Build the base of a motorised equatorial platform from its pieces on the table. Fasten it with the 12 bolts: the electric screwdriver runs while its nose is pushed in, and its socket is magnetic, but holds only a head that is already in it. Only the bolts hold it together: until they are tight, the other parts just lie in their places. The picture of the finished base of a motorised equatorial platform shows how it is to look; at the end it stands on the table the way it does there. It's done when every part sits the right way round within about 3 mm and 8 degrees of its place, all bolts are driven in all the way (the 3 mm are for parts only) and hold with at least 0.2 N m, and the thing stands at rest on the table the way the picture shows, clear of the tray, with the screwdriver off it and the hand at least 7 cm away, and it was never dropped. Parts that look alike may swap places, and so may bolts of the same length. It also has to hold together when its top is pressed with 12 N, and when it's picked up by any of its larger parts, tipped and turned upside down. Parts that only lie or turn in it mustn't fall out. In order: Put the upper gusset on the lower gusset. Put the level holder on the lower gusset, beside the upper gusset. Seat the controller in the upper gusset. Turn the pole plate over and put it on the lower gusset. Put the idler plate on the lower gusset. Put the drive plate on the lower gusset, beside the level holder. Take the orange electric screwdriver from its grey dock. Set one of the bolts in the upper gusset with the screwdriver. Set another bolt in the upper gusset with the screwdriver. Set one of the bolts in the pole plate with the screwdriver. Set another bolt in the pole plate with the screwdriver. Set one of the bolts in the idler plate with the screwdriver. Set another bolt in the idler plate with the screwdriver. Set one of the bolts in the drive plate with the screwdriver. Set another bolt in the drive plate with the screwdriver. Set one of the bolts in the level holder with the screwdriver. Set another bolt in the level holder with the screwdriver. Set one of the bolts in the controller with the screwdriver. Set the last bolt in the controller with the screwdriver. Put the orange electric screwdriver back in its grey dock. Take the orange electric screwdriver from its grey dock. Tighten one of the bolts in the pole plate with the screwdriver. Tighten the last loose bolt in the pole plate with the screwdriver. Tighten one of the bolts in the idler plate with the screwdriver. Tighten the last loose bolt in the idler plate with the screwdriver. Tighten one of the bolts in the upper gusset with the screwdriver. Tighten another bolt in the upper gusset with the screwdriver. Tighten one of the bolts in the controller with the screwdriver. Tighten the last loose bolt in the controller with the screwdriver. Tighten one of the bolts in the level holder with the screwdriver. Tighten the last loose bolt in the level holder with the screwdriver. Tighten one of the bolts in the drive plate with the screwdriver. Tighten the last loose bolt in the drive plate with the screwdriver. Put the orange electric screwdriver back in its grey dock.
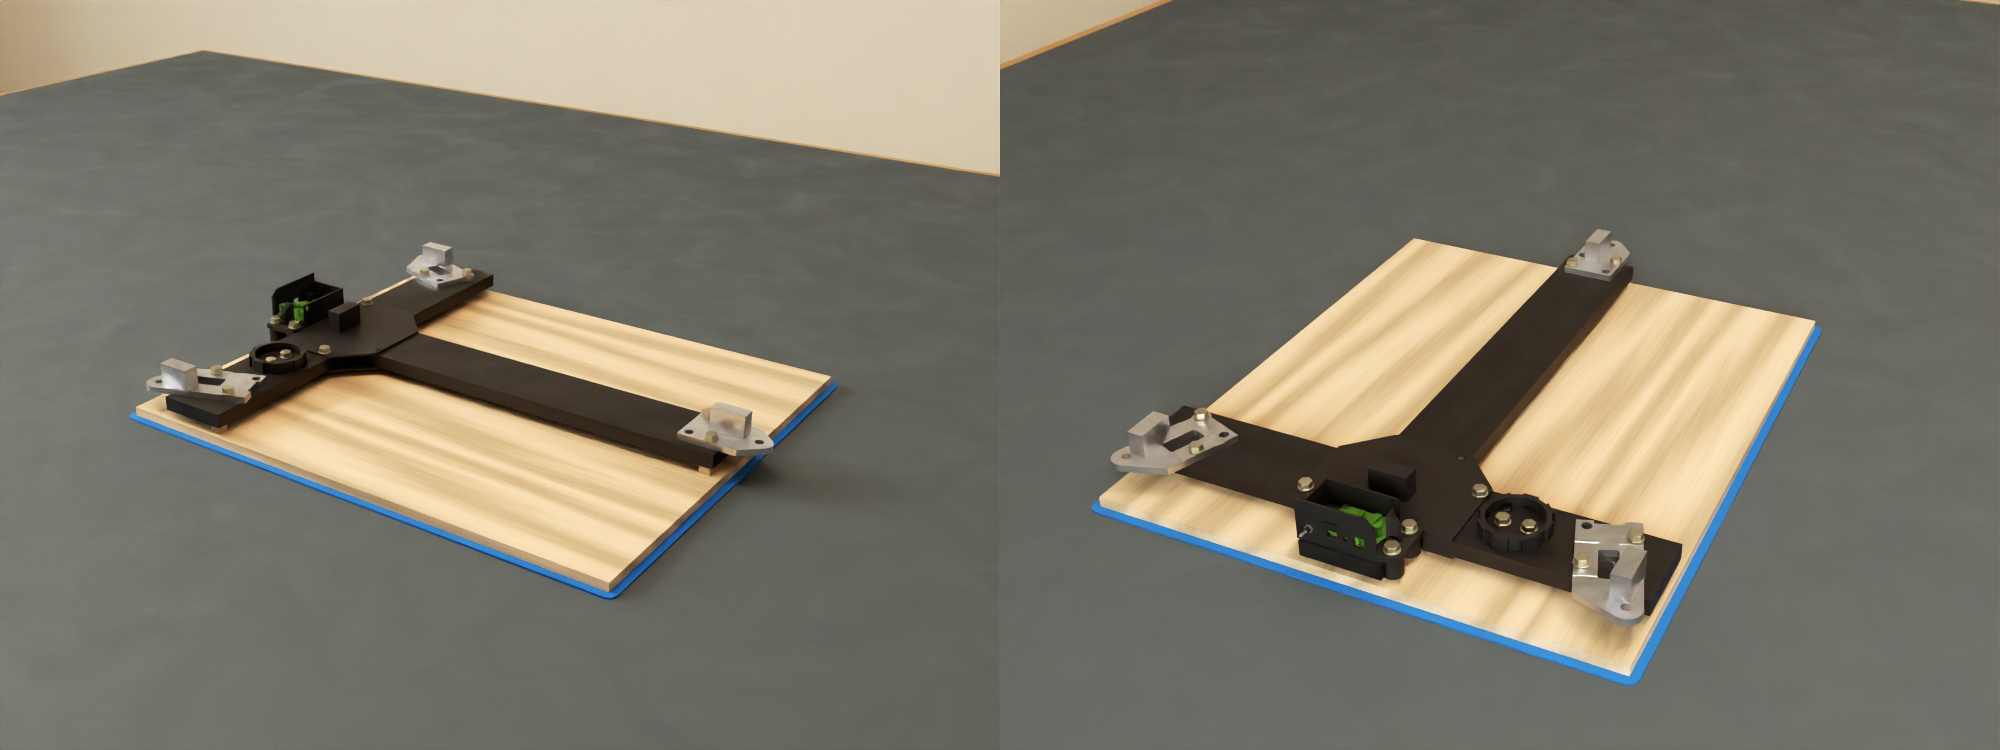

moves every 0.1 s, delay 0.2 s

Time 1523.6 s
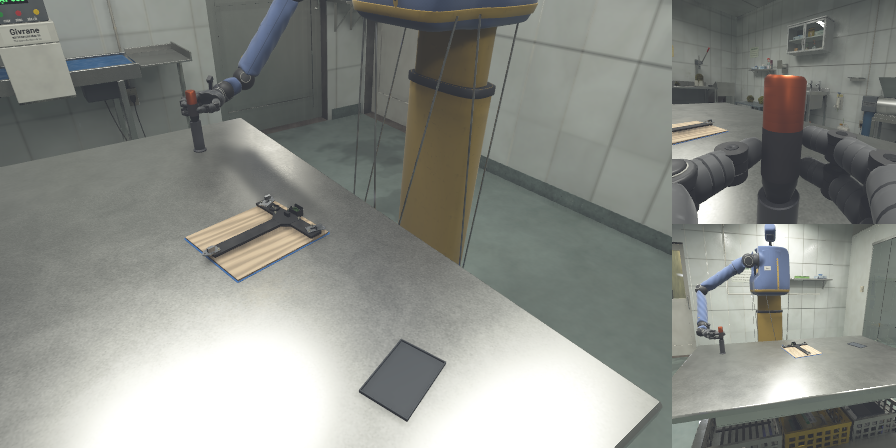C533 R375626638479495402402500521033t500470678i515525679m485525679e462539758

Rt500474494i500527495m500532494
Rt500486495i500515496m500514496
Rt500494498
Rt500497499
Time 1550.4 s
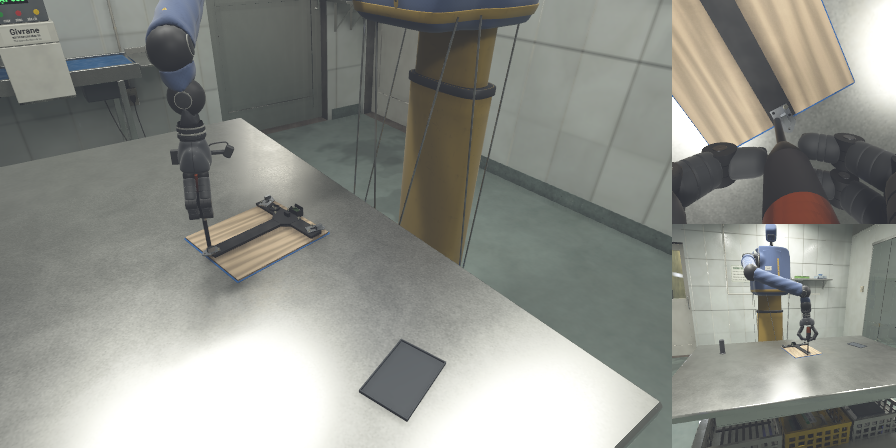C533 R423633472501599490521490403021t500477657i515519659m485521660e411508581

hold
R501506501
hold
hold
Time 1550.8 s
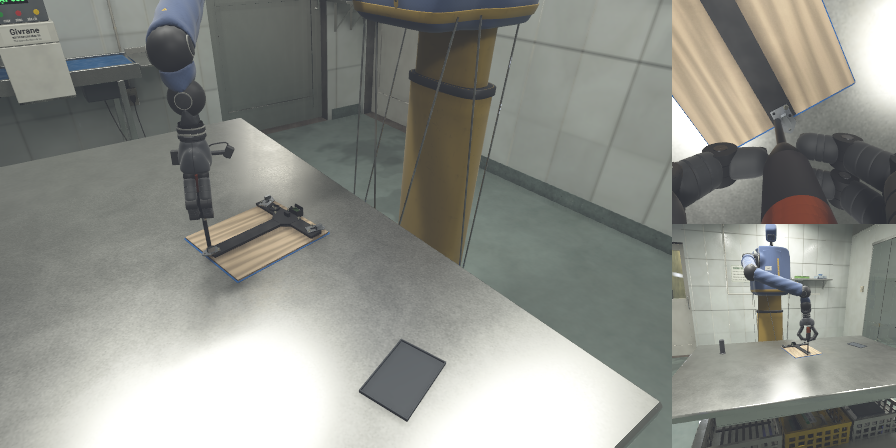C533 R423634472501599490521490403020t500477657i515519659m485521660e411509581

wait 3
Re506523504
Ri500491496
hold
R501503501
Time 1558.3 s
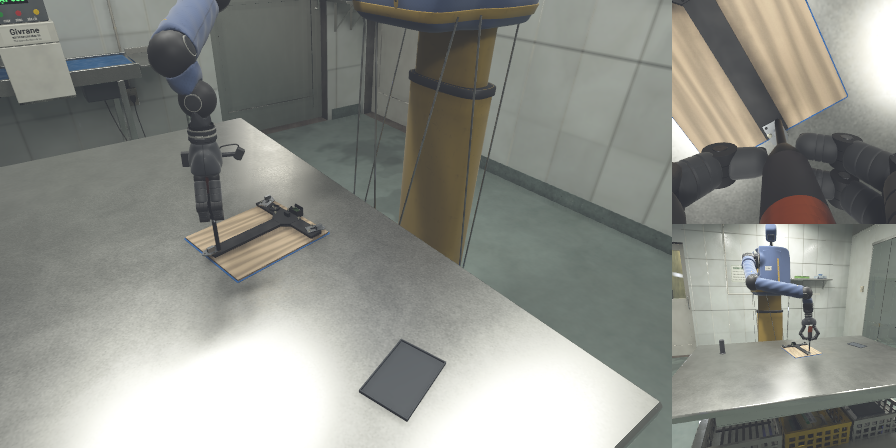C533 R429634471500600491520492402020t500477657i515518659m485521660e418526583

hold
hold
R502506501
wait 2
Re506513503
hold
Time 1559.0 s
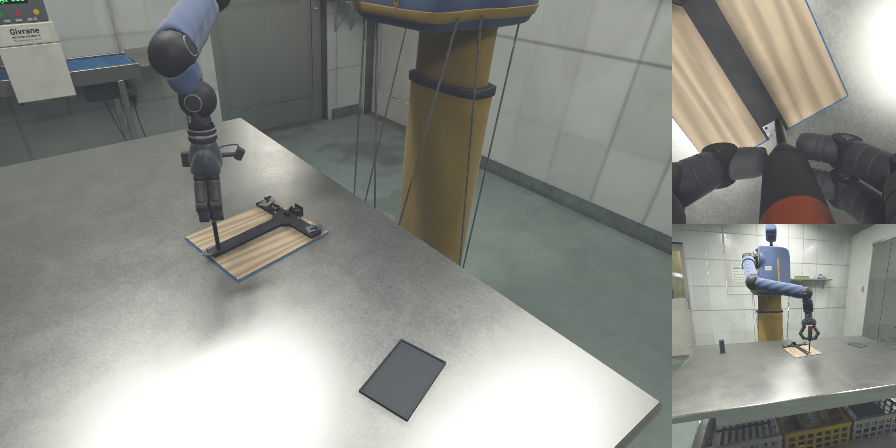C533 R429634471500600491520492402020t500477657i515518659m485521660e418526583

hold
R502503501e500499499
R502500501e497494499
R502495501e496491499
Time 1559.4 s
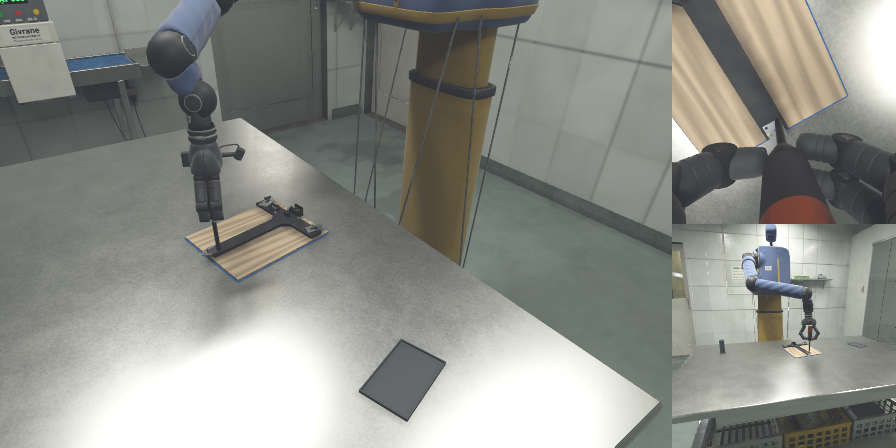C533 R429634471500600491520492402020t500477657i515518659m485521660e419528584

R502490501e495488498
R502491501e496488497
R503489501i500491496e496487497
R507489502e495485497
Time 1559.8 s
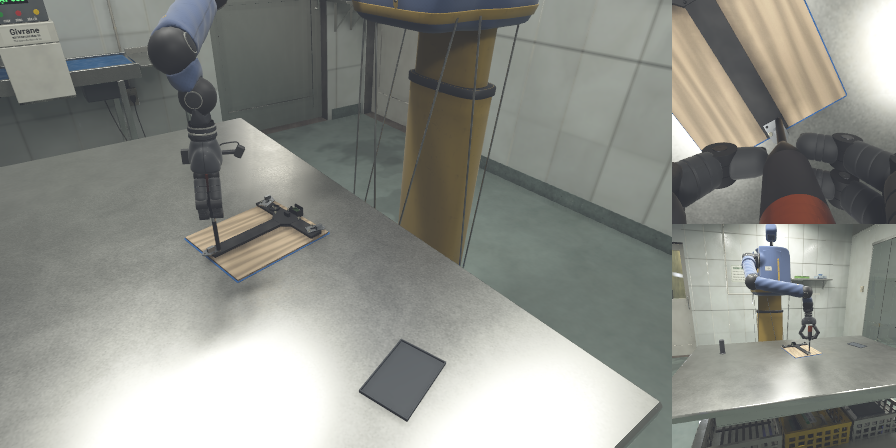C533 R429632471500600491520492402020t500477658i515519659m485521660e417525583

R513491504e495484496
R523492507500500500500e494483497
R531492511e494484498
R539494515e495486498
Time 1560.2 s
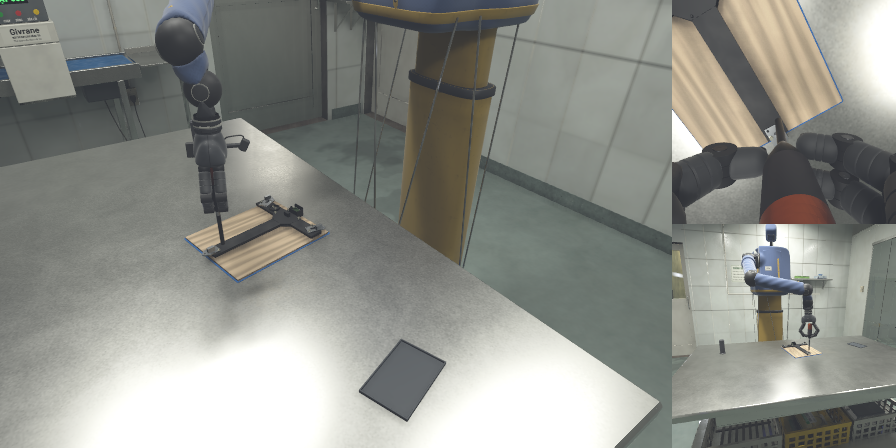C533 R434628473499600491520491402020t500477658i515519659m485521660e413516583

R545496518
R547498518e501498498
R548499518e502491492
R547499517e503494491
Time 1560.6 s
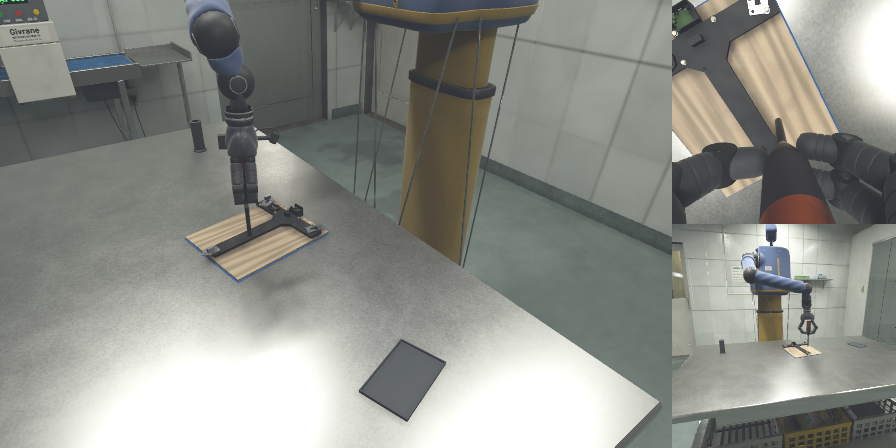C533 R450627479499600491520491402020t500477658i515519659m485521660e412513583

R548500517
R545500515e506497489
R541500513e507489485
R532501510
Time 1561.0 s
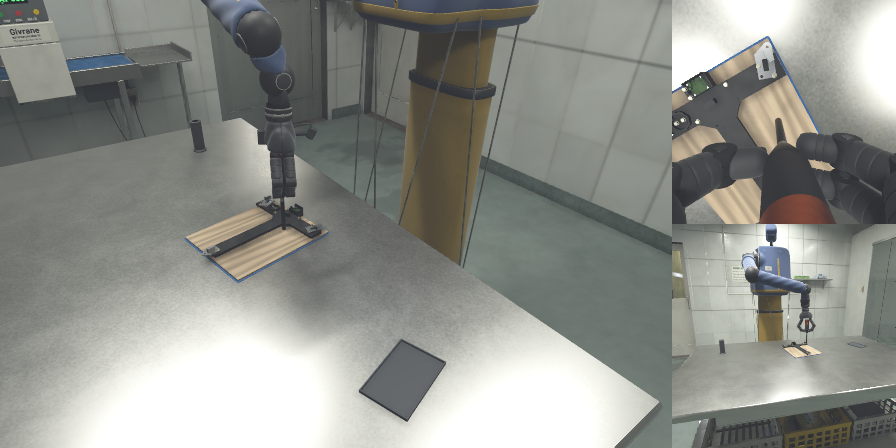C533 R470628487499600491520491402020t500477658i515519659m485521660e413512581

R523502508
R514503505
R507503502
hold
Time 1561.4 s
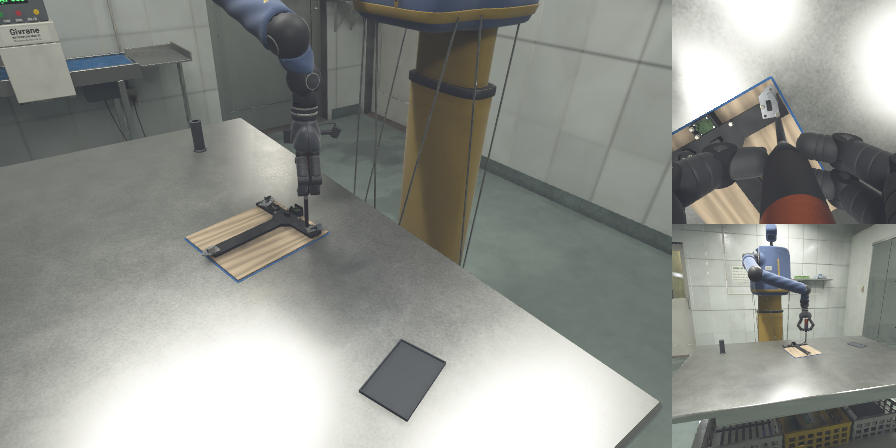C533 R483629491499600491520491402020t500477658i515519659m485521660e416511576

hold
hold
hold
hold
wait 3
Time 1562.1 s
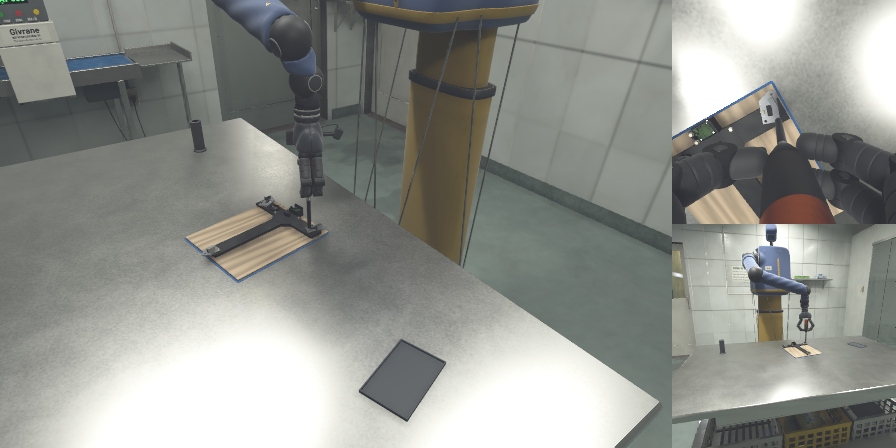C533 R483630491500600491520492402020t500477658i515519659m485521660e416512576

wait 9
Rm500490495
hold
hold
hold
hold
Ri500491495
hold
R501499500
R501501500
R500504499
R501505499
R501505500
R501505500
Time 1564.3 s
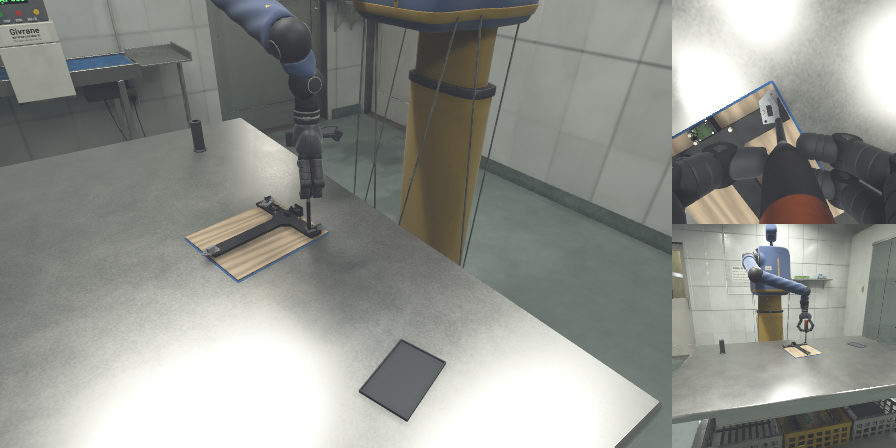C533 R483632491500600491520492402020t500477658i515519659m485521660e417513576

R501504500
R501504500
hold
R501503500
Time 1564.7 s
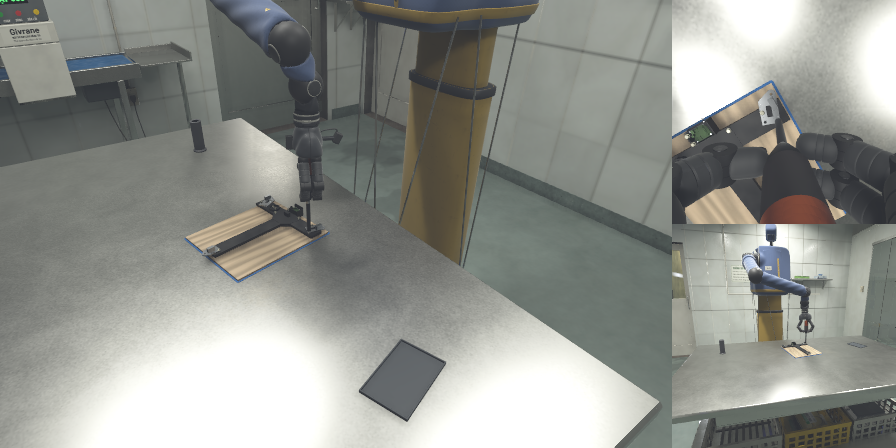C533 R483633491500600491520492402020t500477657i515519659m485521660e417514576

R501504500
R501504500
R501504500i500491496
R501505500
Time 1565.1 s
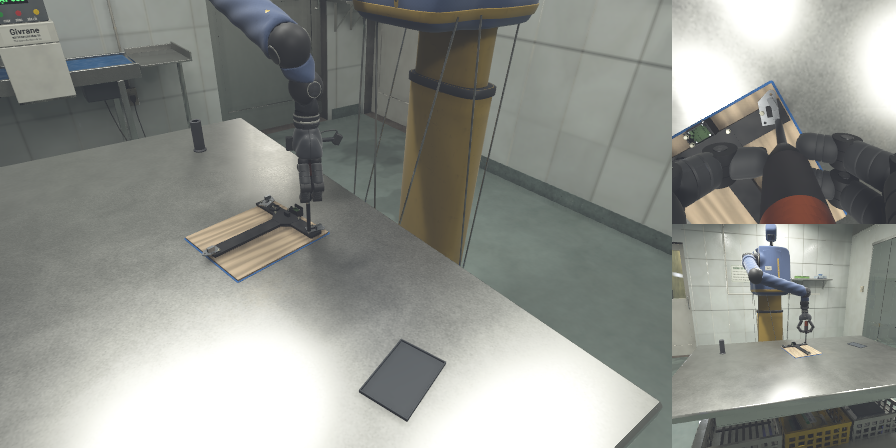C533 R483633491500600491520492402020t500477657i515518659m485521660e417514576

hold
hold
R501505500
hold
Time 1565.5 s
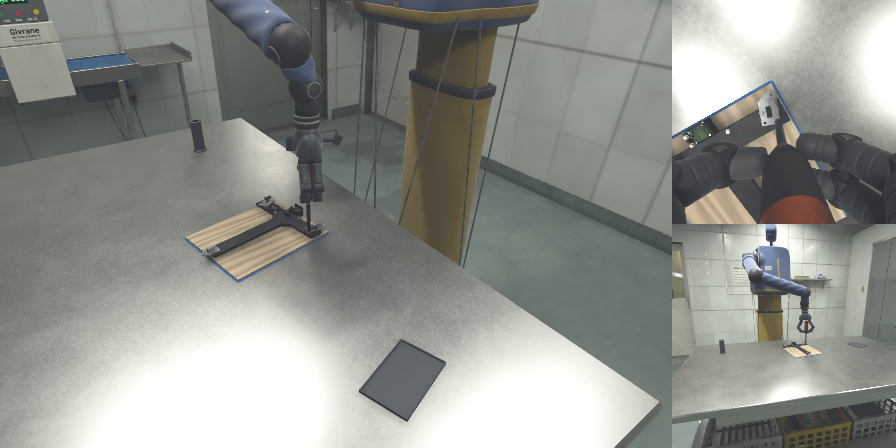C533 R483633491500600491520492402020t500477657i515518659m485521660e417514576

R501505501
hold
R501505500
R501506500
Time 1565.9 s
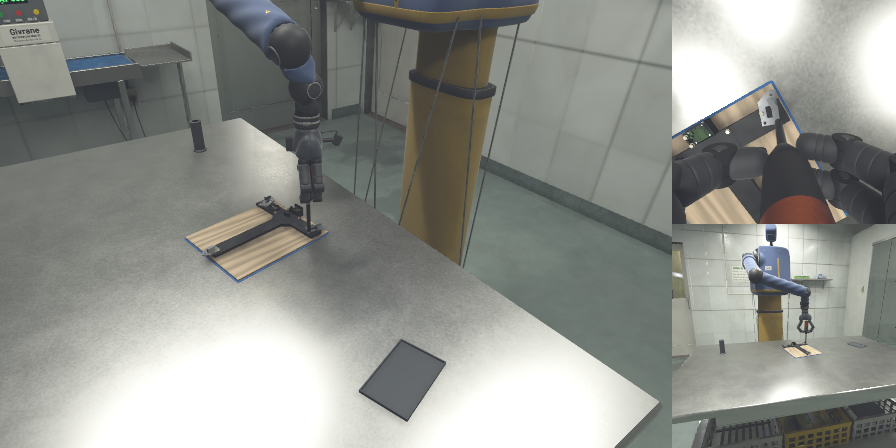C533 R483634491500600491520492402020t500477657i515518659m485521660e417515576

hold
hold
hold
hold
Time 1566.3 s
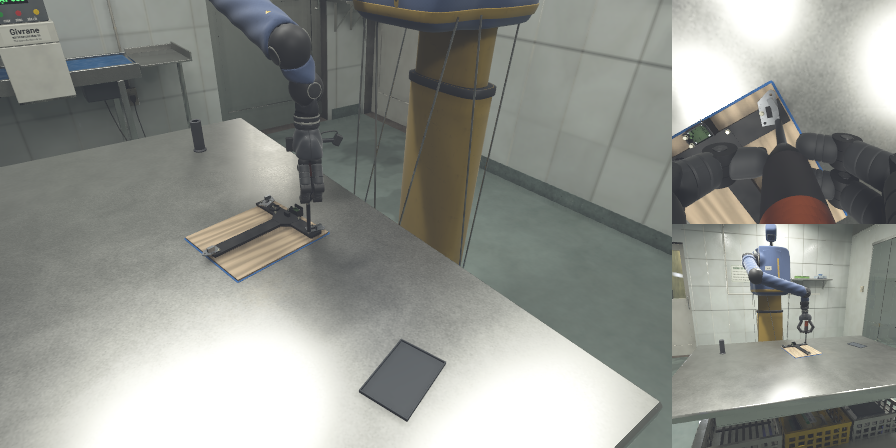C533 R483634491500600492520492402020t500477657i515518659m485521660e417515576

hold
Re512565531
hold
hold
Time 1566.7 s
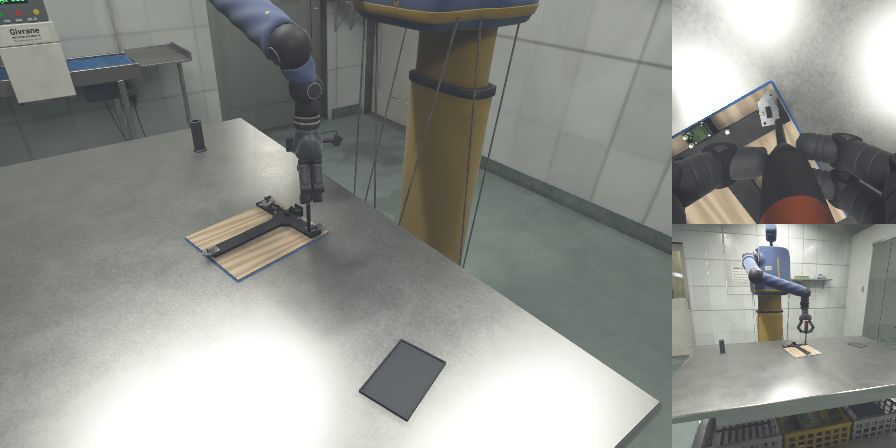C533 R483634491500600492520492402020t500477657i515518659m485521660e417515576

Ri500492496
hold
hold
hold
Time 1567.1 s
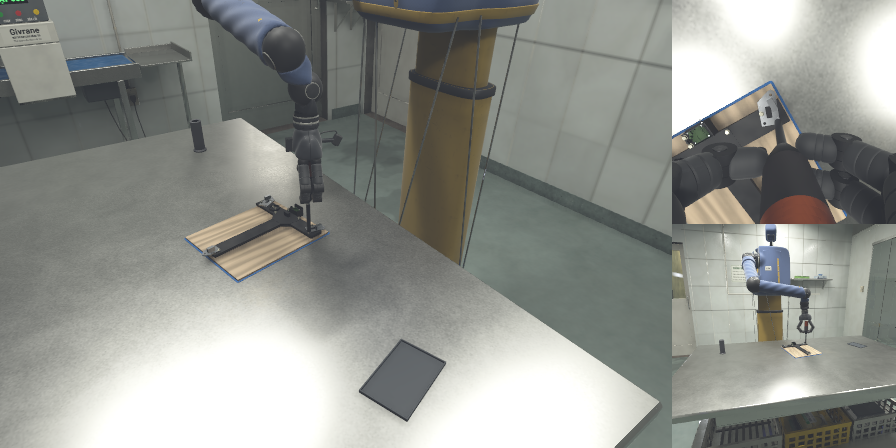C533 R483634491500600491520491402020t500477657i515518659m485521660e420530583

R501506501
hold
hold
hold
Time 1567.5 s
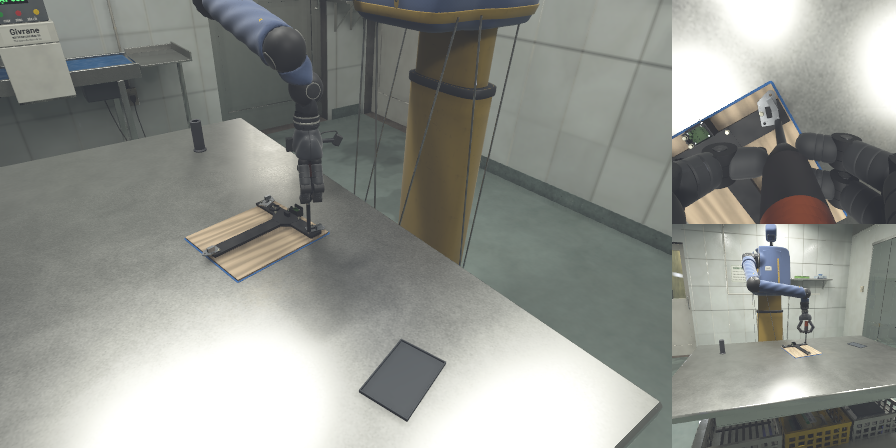C533 R483634491500600491520492402020t500477657i515518659m485521660e420530583

hold
Re505516508
hold
R501505501
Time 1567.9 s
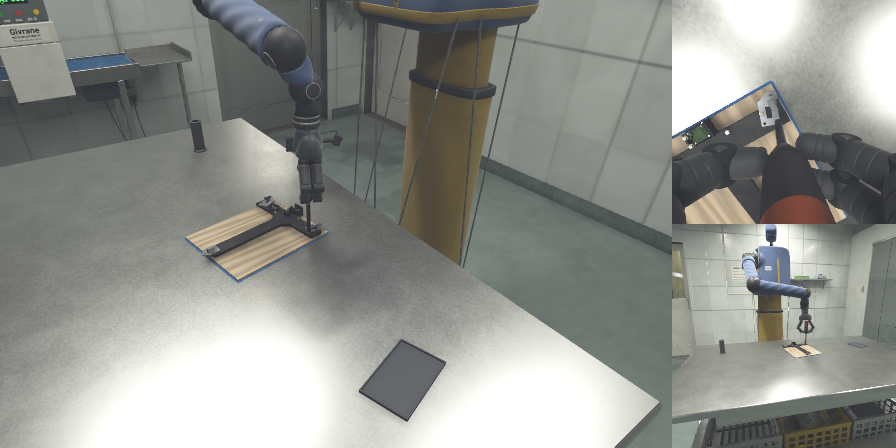C533 R483634491500600491520491402020t500477657i515518659m485521660e421532584

R501502500e498496499
R501498500e495489497
R501493500e494485496
R501490501e494483495
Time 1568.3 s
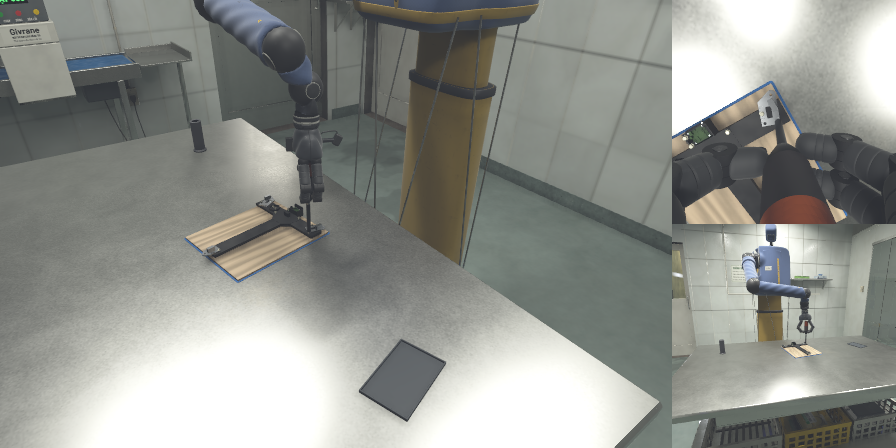C533 R483633491500600491520491402020t500477657i515518659m485521660e421531583

R501488500e493483495
R502486501e493480495
R503488507e491477495
R504489511500500500500e489474497
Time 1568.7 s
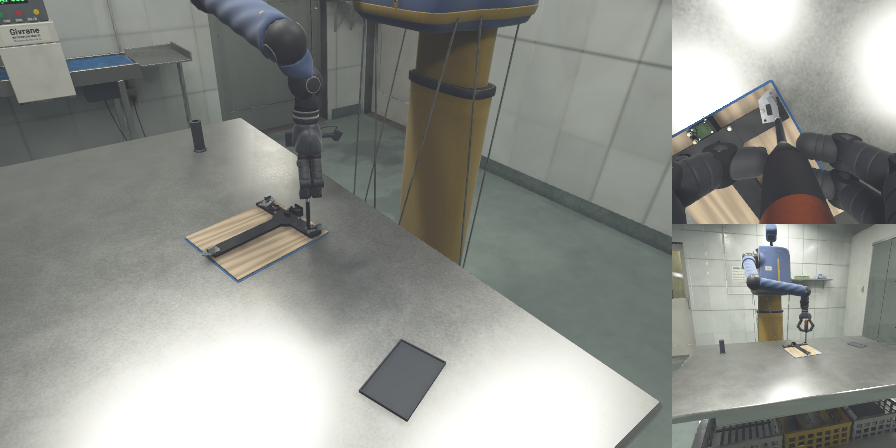C533 R483630491500600491520491402020t500477658i515518660m485521660e419526582

R504495513e490476498
R504501512e493479497
R504505509e496485497
R502504504e498490497
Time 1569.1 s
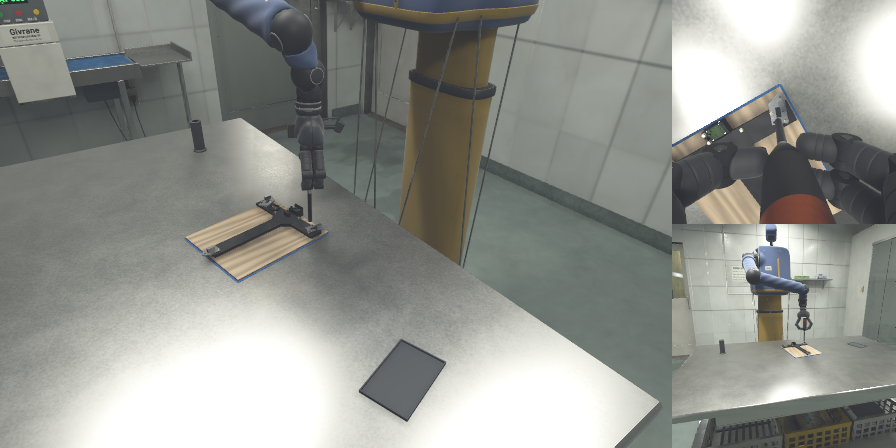C533 R484627496499600491520491402020t500477658i515518660m485521660e415515580

R501502501
hold
hold
hold
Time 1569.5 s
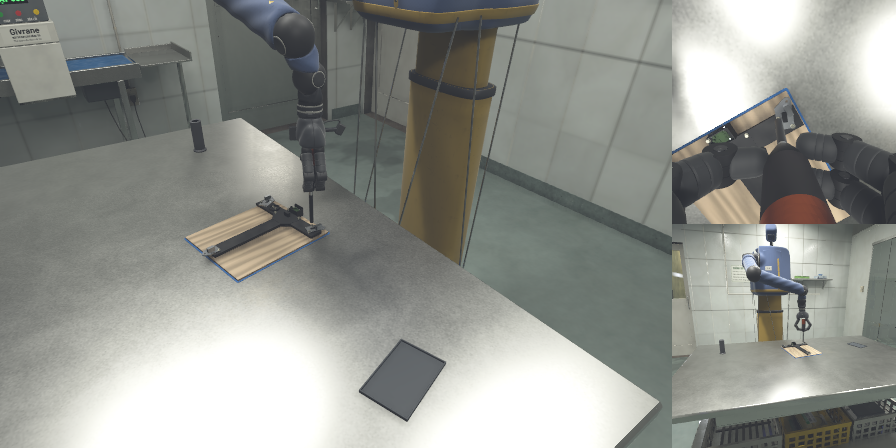C533 R485630498500600491520491402020t500477658i515518660m485521660e414511578

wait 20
R502499500
R502502499
R502505499
R501505500500500499500
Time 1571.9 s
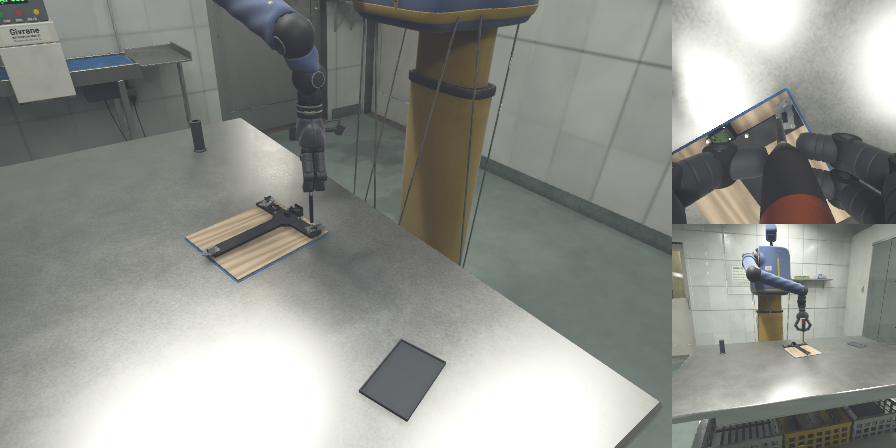C533 R485630497500600491520491402020t500477658i515518660m485521660e414511578

R501505500
R501506500
hold
R502503501
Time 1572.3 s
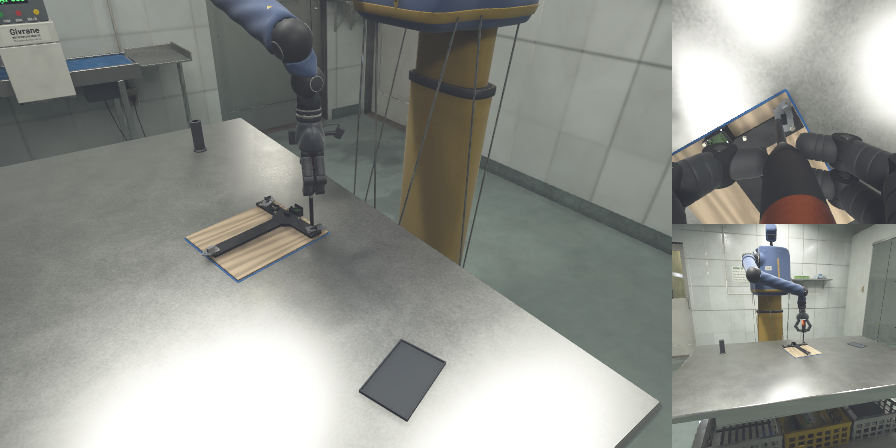C533 R485632497501600491520491402020t500477658i515518659m485521660e414513579

R502504501
R502505501
hold
hold
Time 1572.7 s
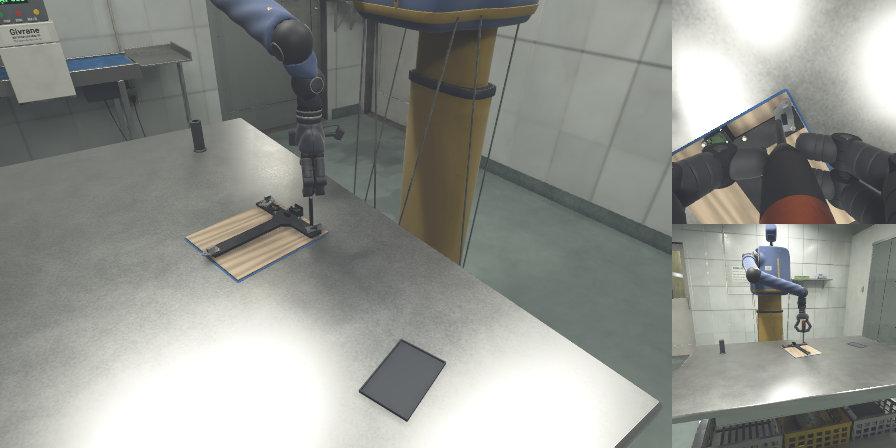C533 R485633497501600491520491402020t500477658i515518659m485521660e414513579

R501504500
hold
R502505500
hold
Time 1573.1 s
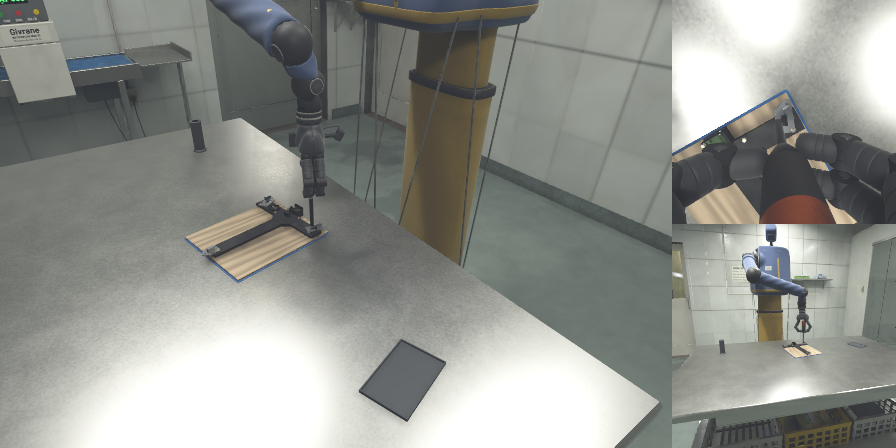C533 R485633497501600491520491402020t500477658i515518659m485521660e415513579

hold
R501505501
hold
hold
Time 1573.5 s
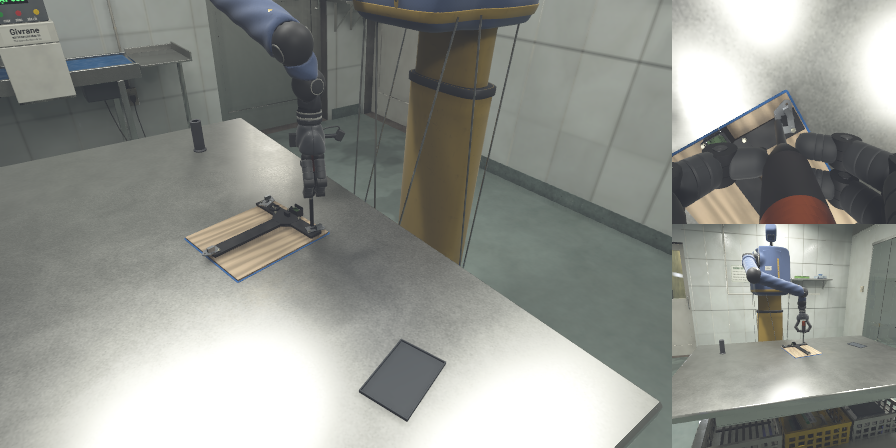C533 R485633497501600491520492402020t500477657i515518659m485521660e415514579

hold
R501505500
hold
hold
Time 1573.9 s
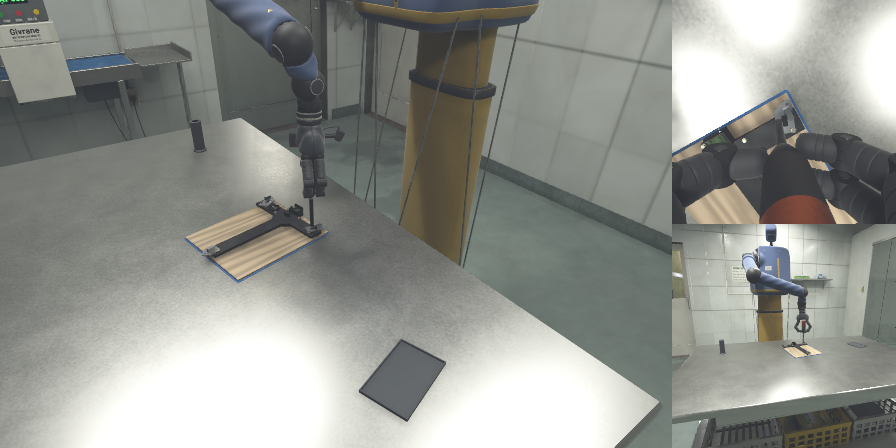C533 R485634497501600491520491402020t500477657i515518659m485521660e415514579

hold
hold
hold
Re514569533
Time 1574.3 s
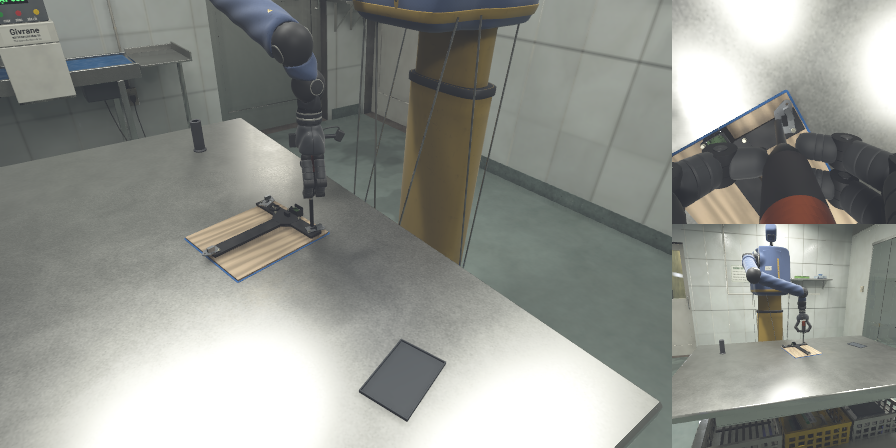C533 R485634497501600491520491402020t500477657i515518659m485521660e415514579

R502505501
hold
R501505500
hold
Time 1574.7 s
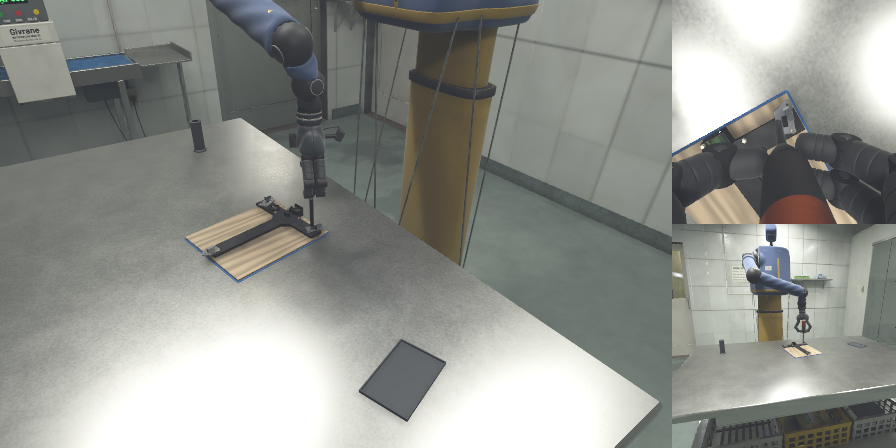C533 R485634497501600491520491402020t500477657i515518659m485521660e415514579

hold
R501506501
hold
hold
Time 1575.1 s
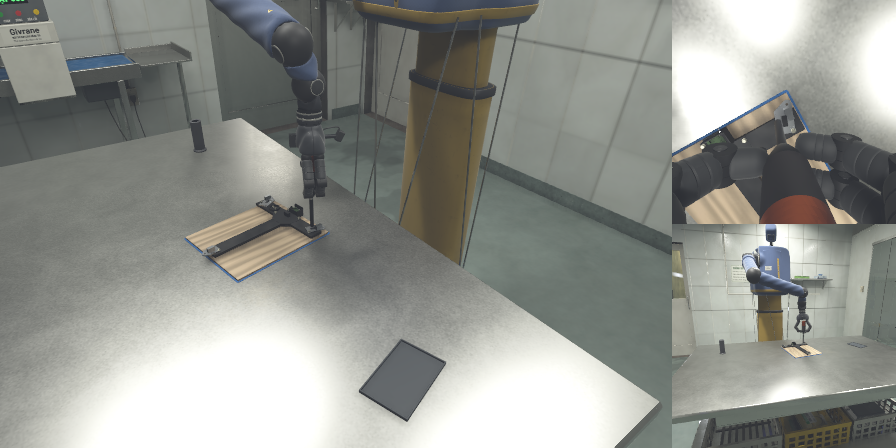C533 R485634497501600491520491402020t500477657i515518659m485521660e415514579

hold
hold
hold
Re504527513
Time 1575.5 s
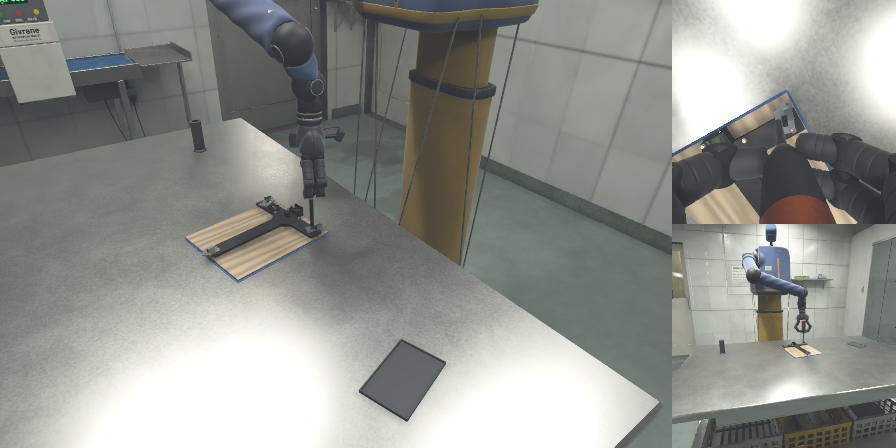C533 R485634497501600491520491402020t500477657i515518659m485521660e415514579

Re504527513
Re504527513
Re504527513
Re504527513
Re504527513
Re504527513
Re504527513
Re504527513
Re504527513
Re504527513
Re504527513
Re504527513
Re504527513
Re504527513
Re504527513
Re504527513
Re504527513
Re504527513
Re504527513
Re504527513
Re504527513
Re504527513
Re504527513
Re504527513
Re504527513
Re504527513
Re504527513
Re504527513
Re504527513
Re504527513
Re504527513
R501504500e503526513
R501501500
R501496501
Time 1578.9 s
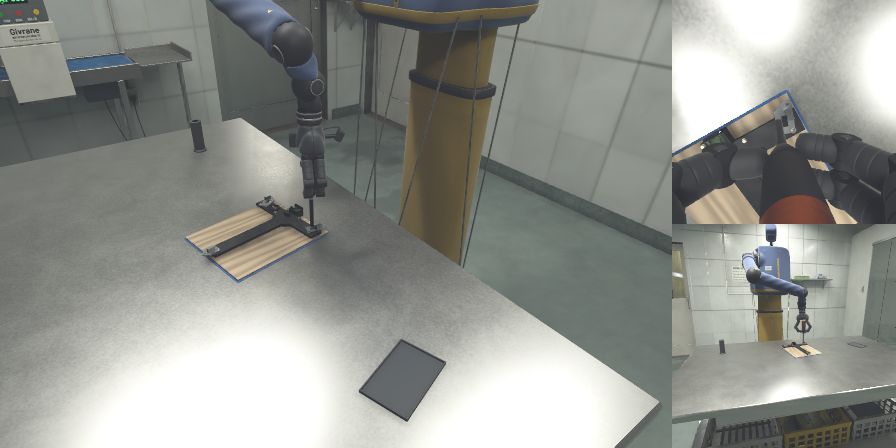C533 R485634497501600491520491402020t500477657i515518659m485521660e415514579

R502492501e497489497
R502491501e496482494
R502489500e496481493
R499488503
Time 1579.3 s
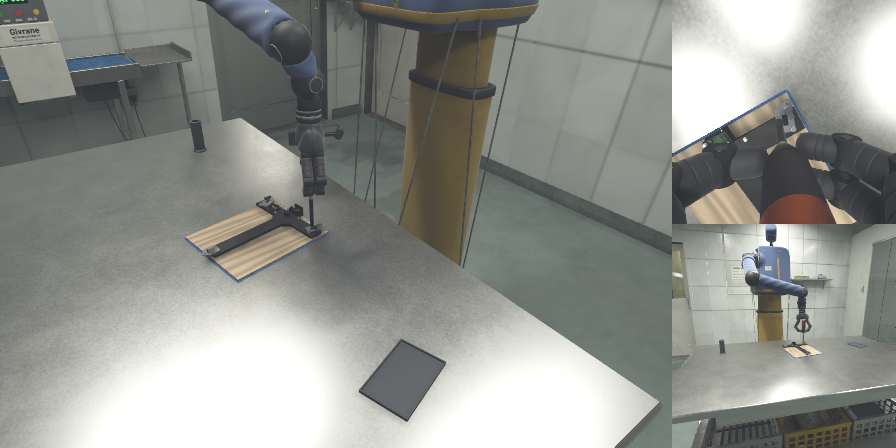C533 R485632497501600491520491402020t500477658i515518660m485521660e415518581

R494489507500499501500
R489491513e490491512
R485495518501498500500
R483500518
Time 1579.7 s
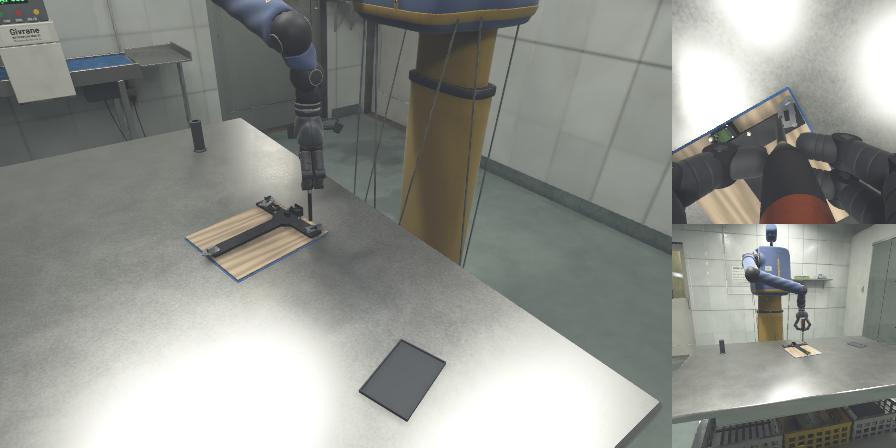C533 R483628499500600491520491403020t500477658i515518660m485521660e412511581

R487504515500499500500
R492505510500499500500
R497504505
R500503501
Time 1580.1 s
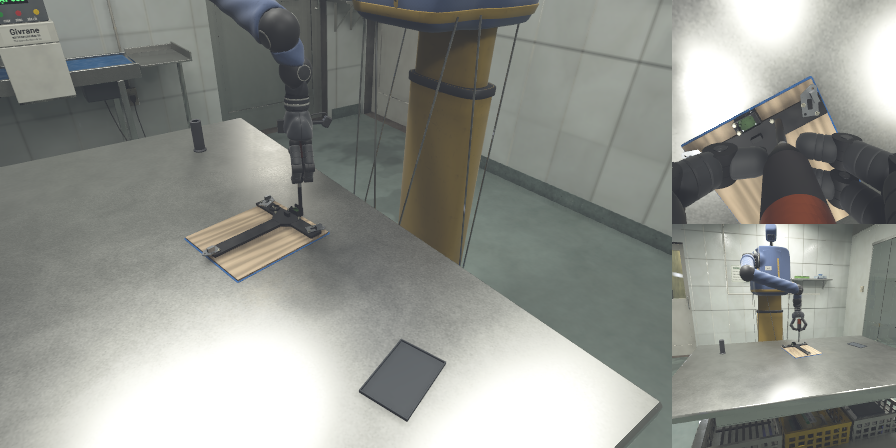C533 R476629507500600491523491403020t500477658i515518660m485521660e406510590

hold
hold
hold
R501498501
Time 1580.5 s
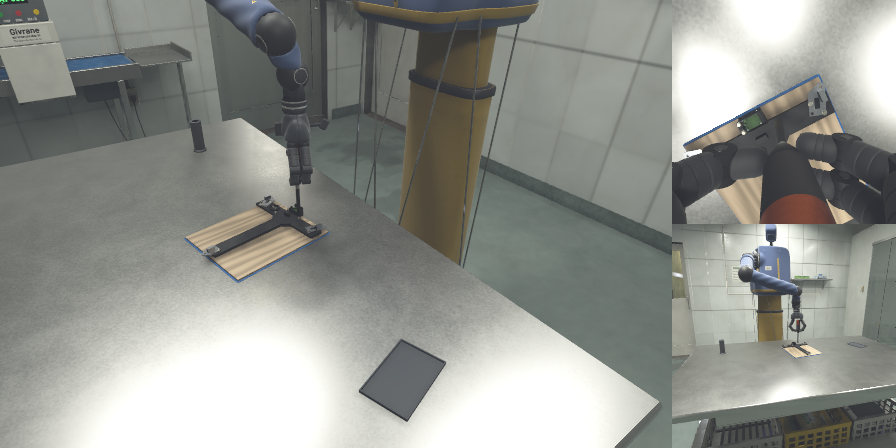C533 R475630508501600491523491403020t500477658i515518660m485521660e406511591

hold
hold
hold
hold
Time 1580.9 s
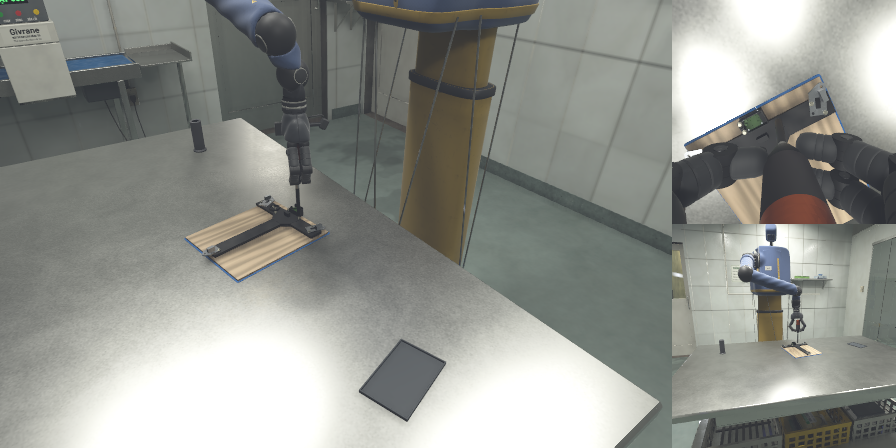C533 R475630508501600491523491403020t500477658i515518660m485521660e406511591

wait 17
R501500499
R501503499
R501505500
R502505500
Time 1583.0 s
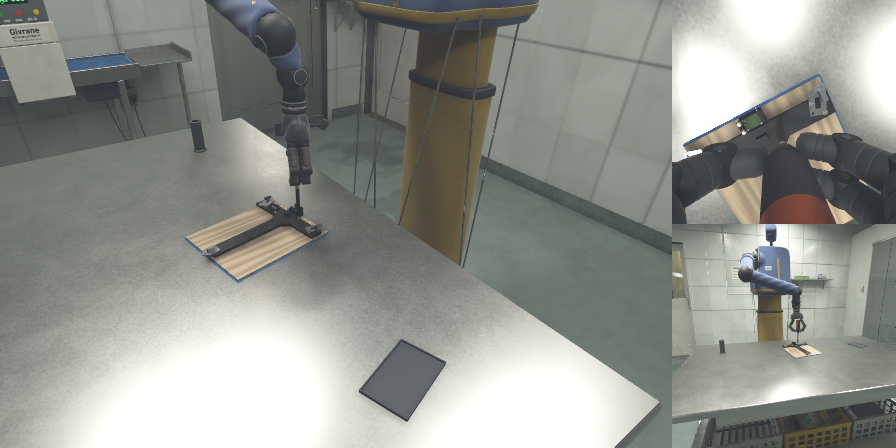C533 R475631508501600491523491403020t500477658i515518660m485521660e407512591

R502505500
R502505500
R501504500
R501503500
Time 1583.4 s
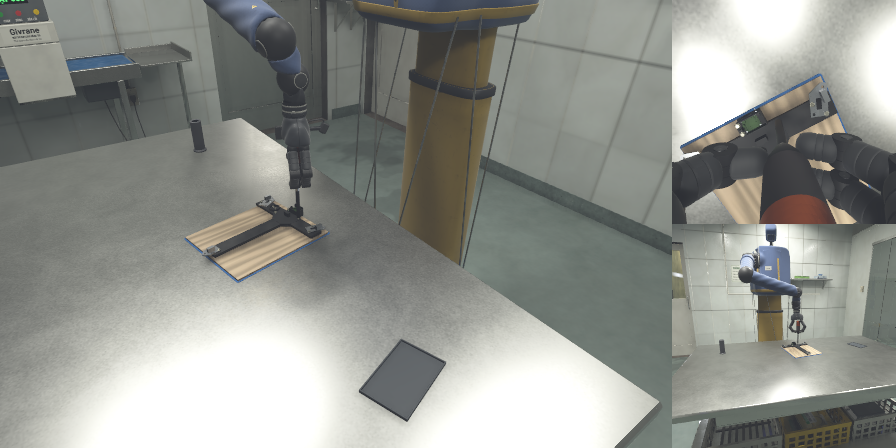C533 R475633508500600491523491403020t500477658i515518660m485521660e407513591

R501504501
R502504501
R502504500
hold
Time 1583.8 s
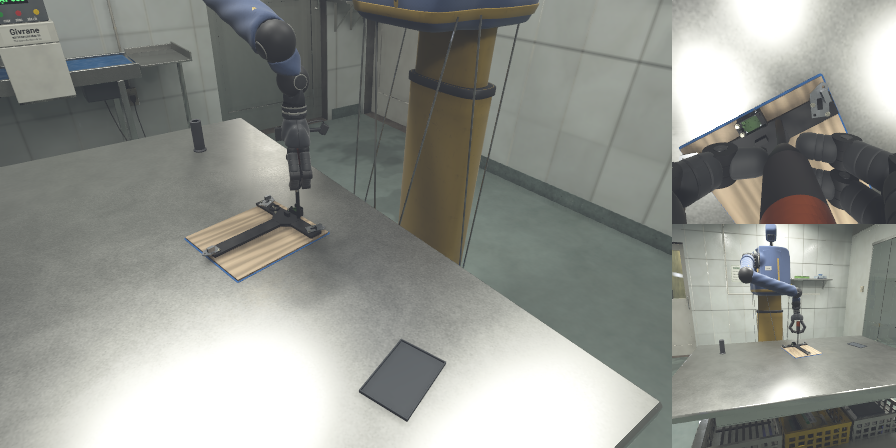C533 R475634508501600491523491403020t500477658i515518660m485521660e407513591

R501505500
hold
hold
hold
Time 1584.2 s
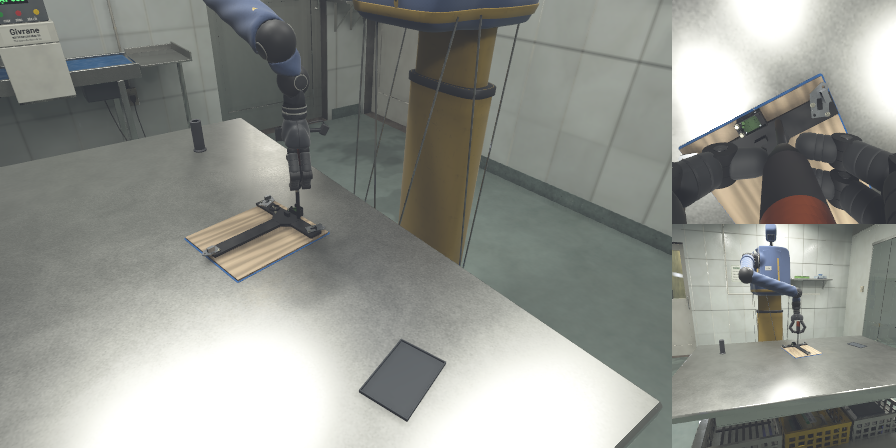C533 R475634507500600491523492403020t500477658i515518659m485521660e407513591

R501505501
hold
hold
hold
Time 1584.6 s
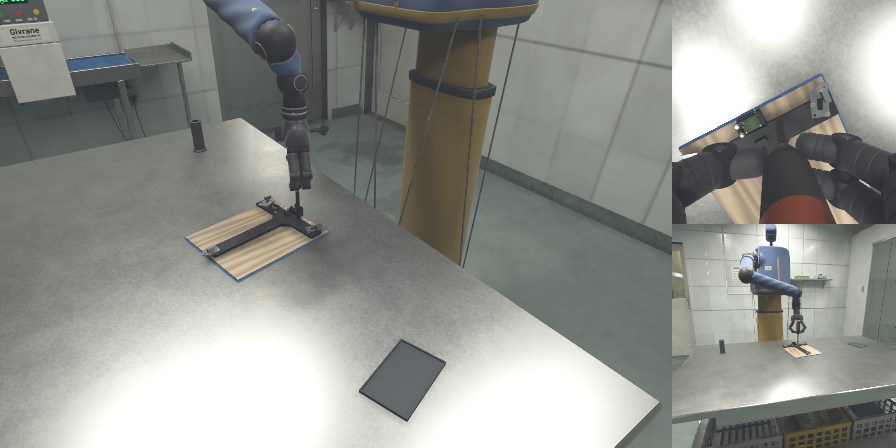C533 R475634507501600491523492403020t500477658i515518659m485521660e407513591

hold
R502505500
hold
hold
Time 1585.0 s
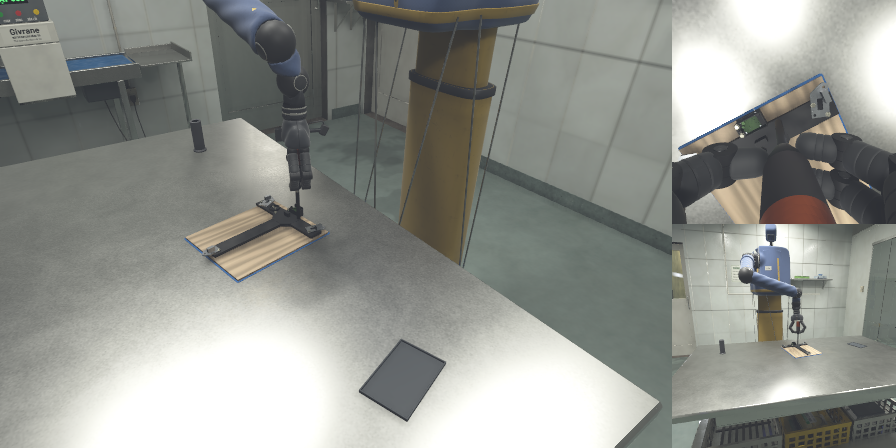C533 R475634507501600491523491403020t500477658i515518659m485521660e407514591

R501505501
hold
hold
hold
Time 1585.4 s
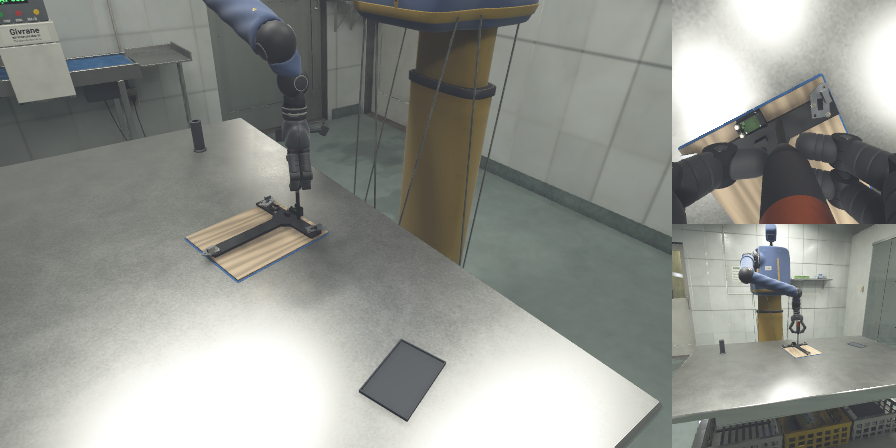C533 R475634507500600491523492403020t500477658i515518659m485521660e407514591

hold
hold
hold
hold
